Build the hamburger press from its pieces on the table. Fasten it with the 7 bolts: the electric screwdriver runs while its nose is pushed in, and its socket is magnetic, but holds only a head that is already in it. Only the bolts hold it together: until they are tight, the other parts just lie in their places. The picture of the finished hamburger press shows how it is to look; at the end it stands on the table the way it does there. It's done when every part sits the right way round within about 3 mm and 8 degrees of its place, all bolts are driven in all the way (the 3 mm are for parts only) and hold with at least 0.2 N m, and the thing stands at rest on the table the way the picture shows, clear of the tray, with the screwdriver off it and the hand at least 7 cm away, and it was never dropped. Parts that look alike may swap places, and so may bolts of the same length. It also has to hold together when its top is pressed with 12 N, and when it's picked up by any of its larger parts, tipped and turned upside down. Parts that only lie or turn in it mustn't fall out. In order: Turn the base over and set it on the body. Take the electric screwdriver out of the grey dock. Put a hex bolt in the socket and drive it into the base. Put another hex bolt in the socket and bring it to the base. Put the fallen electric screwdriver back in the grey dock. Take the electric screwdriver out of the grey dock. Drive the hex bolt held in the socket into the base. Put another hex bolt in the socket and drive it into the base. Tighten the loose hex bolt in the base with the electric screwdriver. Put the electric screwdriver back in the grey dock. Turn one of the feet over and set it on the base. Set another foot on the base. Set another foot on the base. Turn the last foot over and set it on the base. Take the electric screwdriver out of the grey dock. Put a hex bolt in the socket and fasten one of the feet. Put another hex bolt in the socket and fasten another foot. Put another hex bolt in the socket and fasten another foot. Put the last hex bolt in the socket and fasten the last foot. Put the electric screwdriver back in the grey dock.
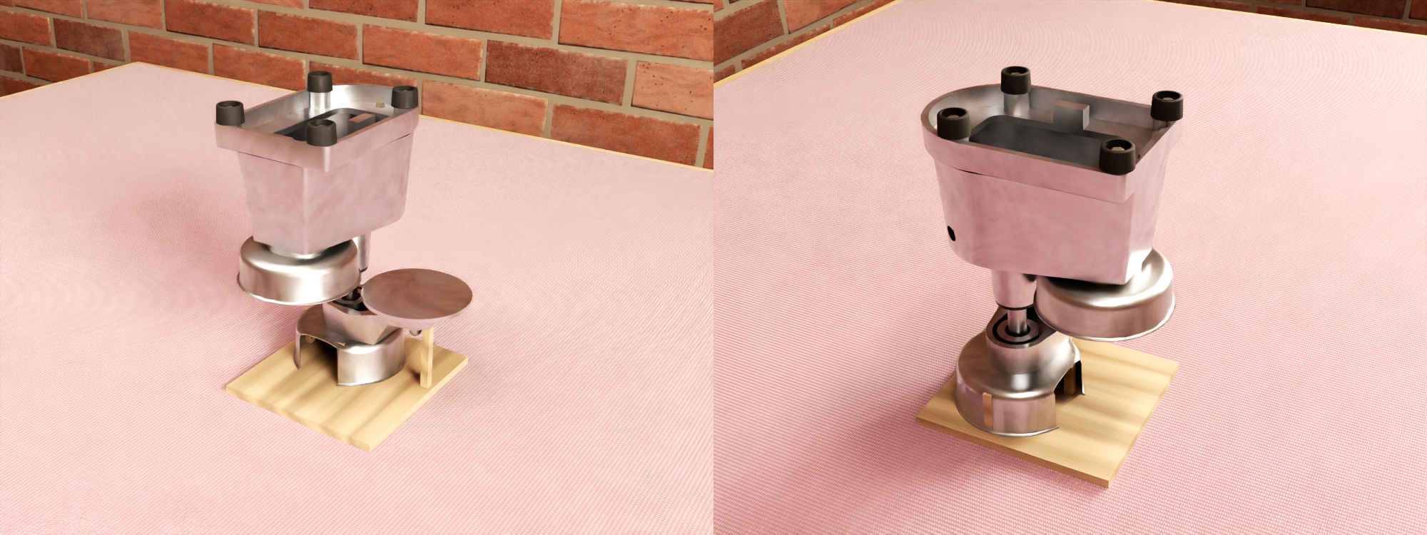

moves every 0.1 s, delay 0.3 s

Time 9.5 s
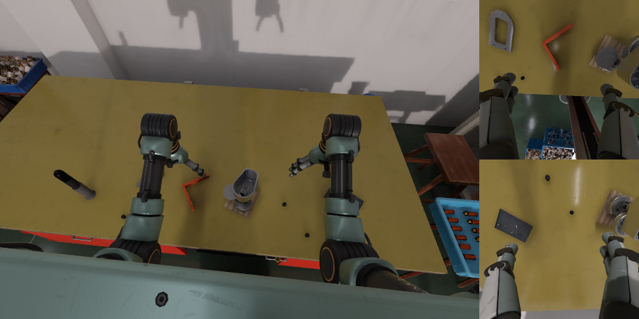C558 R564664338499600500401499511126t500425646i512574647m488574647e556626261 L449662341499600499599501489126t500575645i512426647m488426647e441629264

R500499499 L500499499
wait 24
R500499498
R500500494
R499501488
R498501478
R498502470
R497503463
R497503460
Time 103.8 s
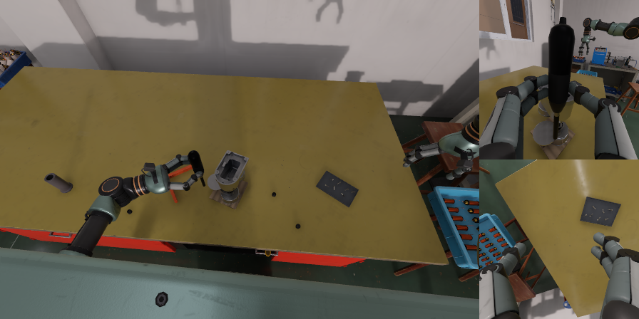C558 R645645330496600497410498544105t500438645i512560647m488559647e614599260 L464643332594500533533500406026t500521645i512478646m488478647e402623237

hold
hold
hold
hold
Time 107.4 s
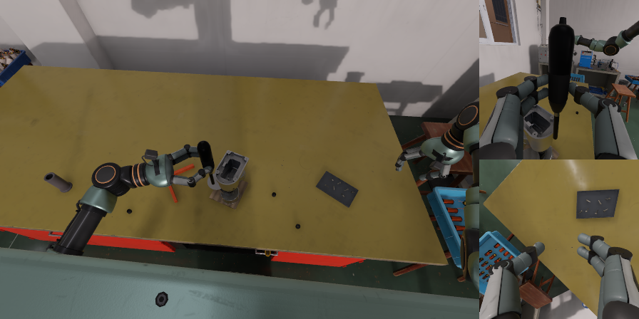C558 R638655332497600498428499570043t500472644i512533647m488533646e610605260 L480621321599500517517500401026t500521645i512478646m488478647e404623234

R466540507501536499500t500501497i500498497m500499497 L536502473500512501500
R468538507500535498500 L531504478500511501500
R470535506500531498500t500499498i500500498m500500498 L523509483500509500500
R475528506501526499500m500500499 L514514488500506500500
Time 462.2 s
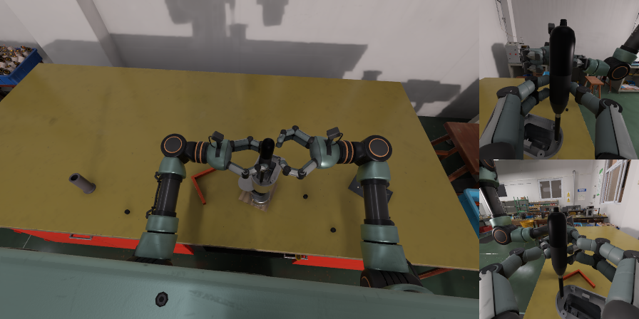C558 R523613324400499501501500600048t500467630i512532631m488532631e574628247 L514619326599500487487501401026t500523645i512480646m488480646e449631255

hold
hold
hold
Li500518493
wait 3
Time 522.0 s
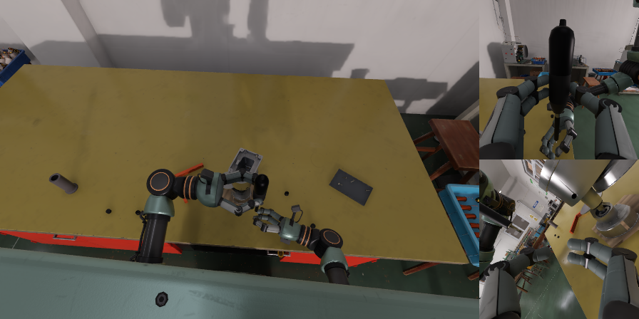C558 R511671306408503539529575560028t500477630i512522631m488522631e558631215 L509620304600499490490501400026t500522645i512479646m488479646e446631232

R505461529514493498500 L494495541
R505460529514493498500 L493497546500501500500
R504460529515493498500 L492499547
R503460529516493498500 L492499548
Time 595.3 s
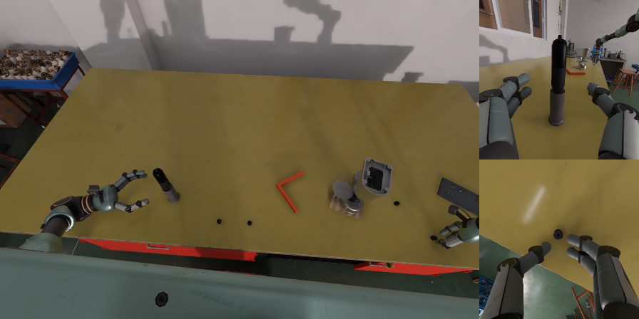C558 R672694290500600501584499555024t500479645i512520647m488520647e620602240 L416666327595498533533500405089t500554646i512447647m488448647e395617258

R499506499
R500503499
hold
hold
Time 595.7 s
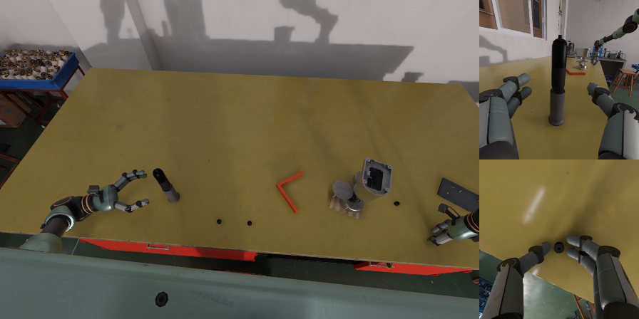C558 R671698292500600502584499555024t500479645i512520647m488520647e618604245 L416666327595498533533500405089t500554646i512447647m488448647e394617257

hold
Rm500501500
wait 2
R500499499
Rt500500501
Ri500499500m500500501
Rt500505500i500495500m500496500
R500499499t500506500m500495500
R500499499i500495500m500494500
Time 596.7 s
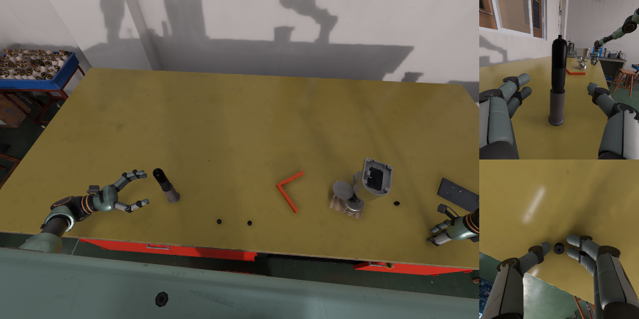C558 R671699292500600501584499555024t500479646i512520647m488520647e618603246 L416666327595498533533500405089t500554646i512447647m488448647e395617258

Rt500505500i500495500m500495500
Rt500506500i500495500m500495500
Rt500503500i500495500m500497500
Rt500500499i500495500m500499499
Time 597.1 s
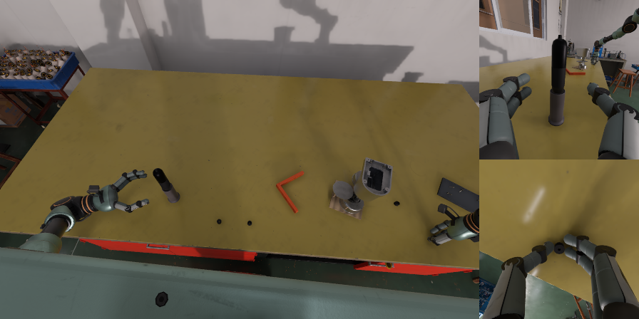C558 R671698292500600501584499555014t500484646i512514647m488515647e618603245 L416666327595498533533500405089t500554646i512447647m488448647e395617258

R500499499i500495500
Ri500495500m500499499
Rt500502499i500500499m500498499
Rt500506499i500498499m500496499
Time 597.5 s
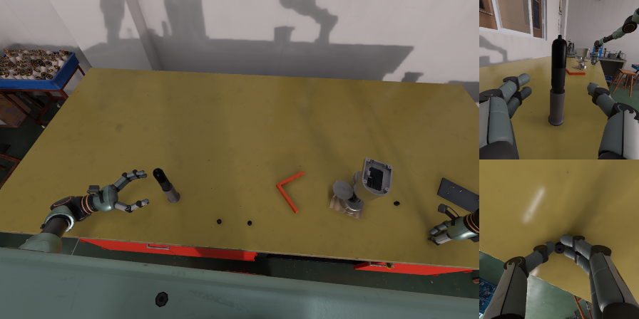C558 R671698292500600501584499555010t500485646i512509647m488515647e618603245 L416666327595498533533500405089t500554646i512447647m488448647e395617258

Rt500509497i500497498m500493498
Rt500509497i500495498m500492498
Rm500491497
Rm500490497
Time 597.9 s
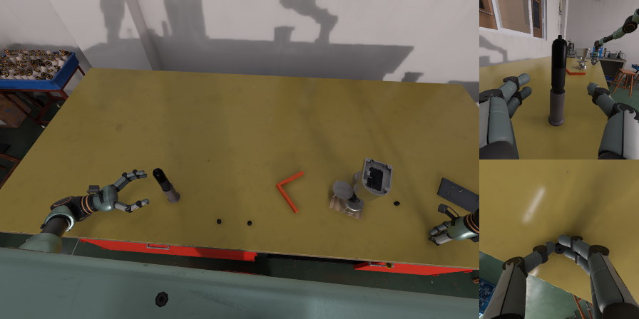C558 R671698292500600502584499555007t500487645i512506646m488515647e618603245 L416666327595498533533500405089t500554646i512447647m488448647e395617258

Rm500489496
hold
R499497499
R499494500
R496491501
R490490504
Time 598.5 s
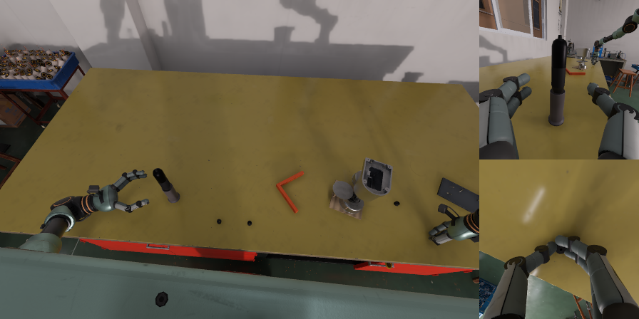C558 R671698292500600501584499555004t500488645i512502644m488515647e618603245 L416666327595498533533500405089t500554646i512447647m488448647e395617258

R478492508500501500500
R469494513
R459497517500502501500m500489496
R456499519
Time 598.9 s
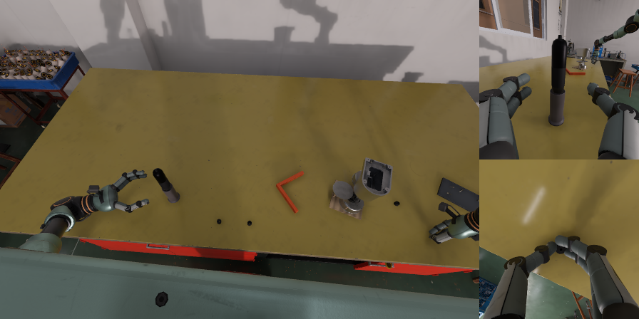C558 R669695293500600501584499555004t500488645i512502644m488515647e618604239 L416666327595498533533500405089t500554646i512447647m488448647e394617258

R457500518503502501500
R464500515507503501500
R476501508515504503500
R486502502523504506500
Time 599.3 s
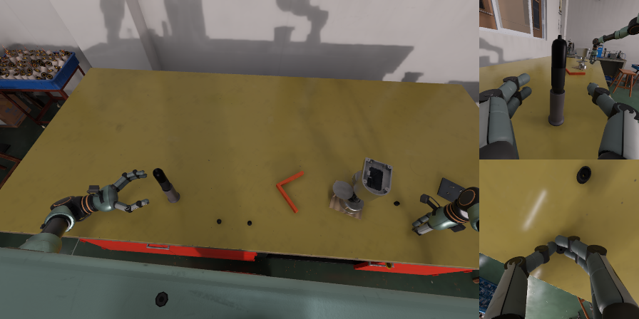C558 R652694301500600502585499553003t500488645i512502644m488515647e615609235 L416666327595498533533500405089t500554646i512447647m488448647e395617258

R494502496529503507500
R498502494532504507500
R502501495528504506500t500505498
R503500497522503505500
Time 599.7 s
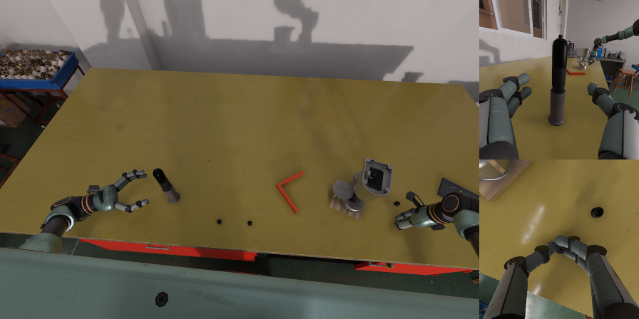C558 R643695305496597525588492547003t500488645i512502644m488515647e617605221 L416666327595498533533500405089t500554646i512447647m488448647e395617257

R502500498519502505500
R501501497518502504500m500489496
R501502495518503504500
R501502495518502505500
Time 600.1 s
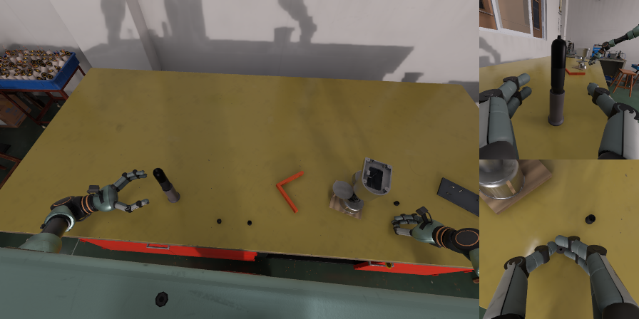C558 R642696305490581558591483538003t500488645i512502644m488515647e618602213 L416666327595498533533500405089t500554646i512447647m488448647e395617258

R501501496518502505500
R500501498519502505500
R500502498519502505500
R500503499520502505500
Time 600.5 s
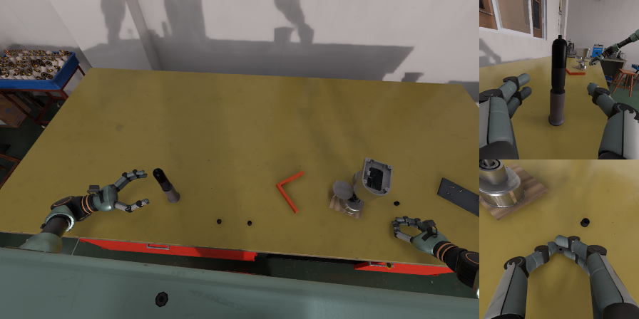C558 R643696304488561579593480530003t500488645i512502644m488514647e614607212 L416666327595498533533500405089t500554646i512447647m488448647e395617258

R500502499516501504500
R499502499511501502500
hold
hold
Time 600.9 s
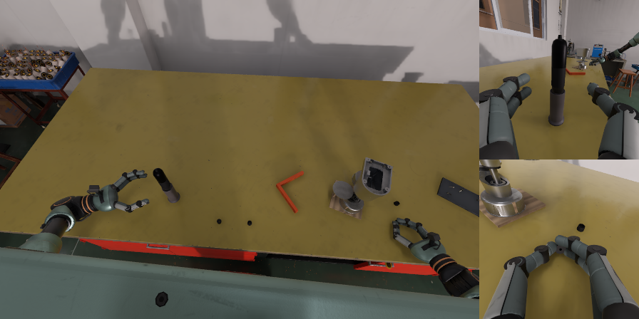C558 R643697304487540591595480523003t500488645i512502644m488514647e607615221 L416666327595498533533500405089t500554646i512447647m488448647e395617258

hold
hold
hold
hold
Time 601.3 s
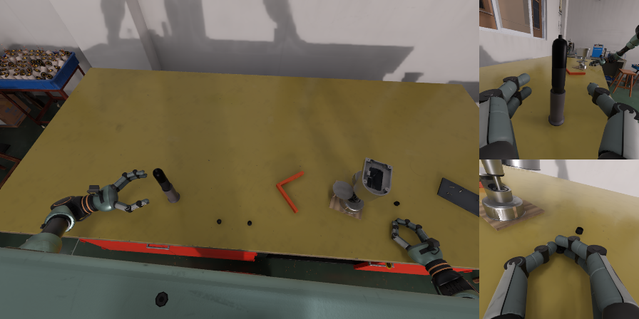C558 R643697304487534593596479521003t500488645i512502644m488514647e606616224 L416666327595498533533500405089t500554646i512447647m488448647e395617258

R500499498m500488495
hold
hold
R500500499m500489496
Rt500506498
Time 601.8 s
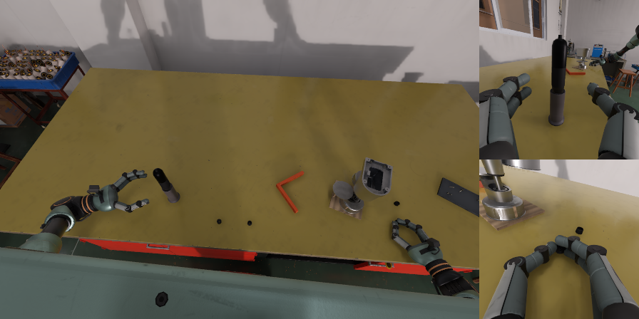C558 R643697303487534593596479521003t500488645i512502644m488514647e606616224 L416666327595498533533500405089t500554646i512447647m488448647e395617258

R500499499
hold
hold
hold
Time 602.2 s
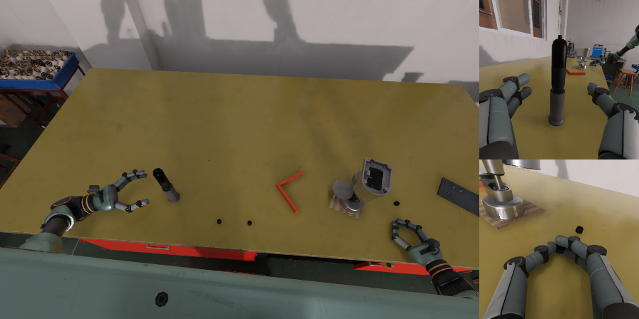C558 R643697303487534593596479521004t500487645i512502644m488514647e606616224 L416666327595498533533500405089t500554646i512447647m488448647e395617258

hold
R500499499501500500500
Rt500504499m500493498
Rt500501500m500498499
Rt500499500i500501500m500501500
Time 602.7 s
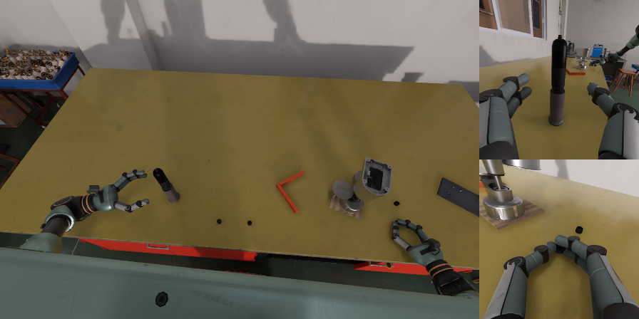C558 R643697303487534593596479521004t500487645i512502644m488514647e606616224 L416666327595498533533500405089t500554646i512447647m488448647e395617258

Rt500498500i500503500m500502500
hold
Ri500502500
Rt500496500i500505501m500504500
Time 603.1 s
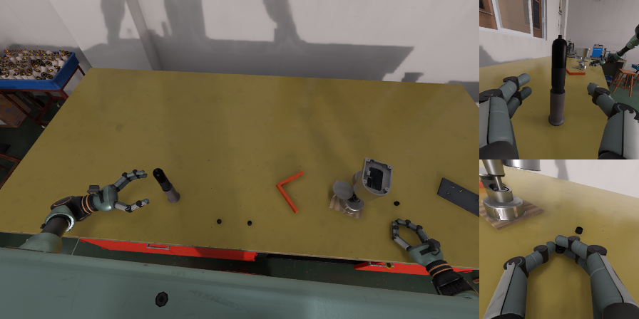C558 R643697303487533593596479521007t500485646i512503644m488515647e606616225 L416666327595498533533500405089t500554646i512447647m488448647e395617258

Rt500494500i500513502m500506500
Ri500513502
Ri500511502m500502500
Ri500506501
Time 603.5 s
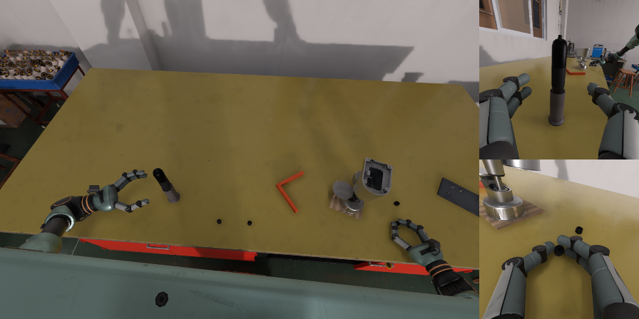C558 R643697303487533593596479521015t500482646i512509645m488518647e606616225 L416666327595498533533500405089t500554646i512447647m488448647e395617258

hold
hold
hold
R500499500498500500500
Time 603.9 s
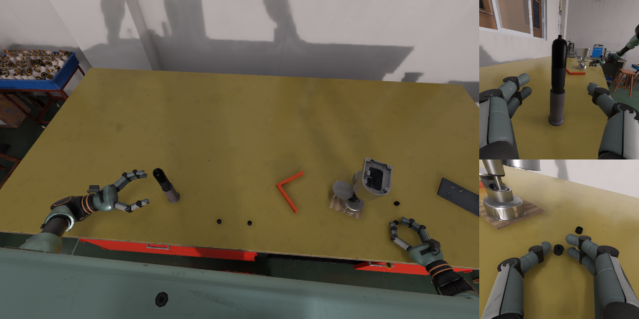C558 R643697303487533593596479521024t500479646i512519647m488521647e606616225 L416666327595498533533500405089t500554646i512447647m488448647e395617258

R500498501493499498500
R499496501487499497500
R498496501483498496500
R498497502481498495500
R499497503481498494500
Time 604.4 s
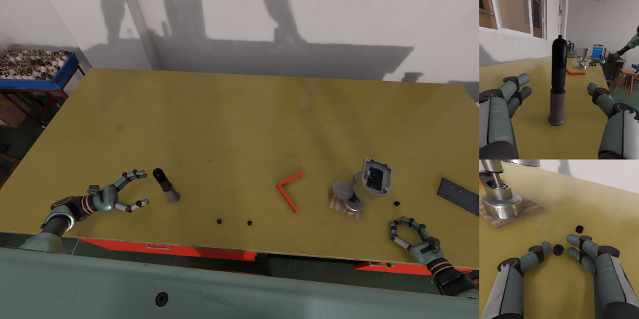C558 R643697304487543590595479524024t500479646i512519647m488521647e608613218 L416666327595498533533500405089t500554646i512447647m488448647e395617258

R500496503481498494500
R500497502481498495500
R500498502482498496500
R499499502483498496500
